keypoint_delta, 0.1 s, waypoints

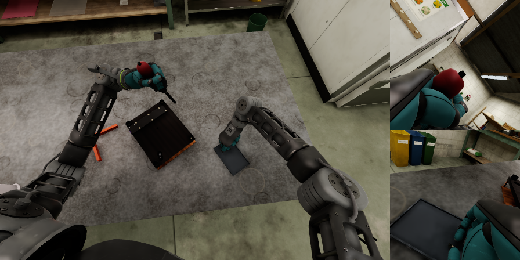R 162 728 199, 18 97 -17, -80 4 -60, 5, tips 18 33 107, 18 62 108, 6 43 74, -10 40 66. L -93 368 258, 57 -16 -81, -76 28 -59, 0, tips 35 -64 103, 20 -38 68, 6 -37 68, -10 -34 62. Base. Camera 738, 0 93 36, 100 0 0

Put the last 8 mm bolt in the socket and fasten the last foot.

R501510495497501498504500504t500501500i500500500m500500500r500500500 L500498500501501501501501501t500499499i501492488m500493490r500491494 B500500500
